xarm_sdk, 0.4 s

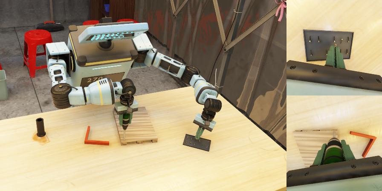R 478 -5 154, 0 0 -100, 0 -100 0, 38. L 600 389 44, 1 -26 -96, -78 -61 16, 2. Base. Camera 1657 -544 1150, -74 40 -54, 42 90 9
right.set_servo_cartesian([478.1, -4.5, 154.2, 179.9, -0.2, 0.1])
right.set_gripper_position(291)
left.set_servo_cartesian([599.8, 388.6, 44.0, 170.5, -12.1, -50.1])
left.set_gripper_position(14)
base.move(0.0, 0.0, 0.0)

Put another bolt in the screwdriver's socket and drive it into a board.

right.set_servo_cartesian([477.9, -14.6, 156.5, 184.0, 0.2, 0.1])
right.set_gripper_position(2)
left.set_servo_cartesian([596.5, 345.1, 45.6, 164.6, -22.1, -53.1])
left.set_gripper_position(0)
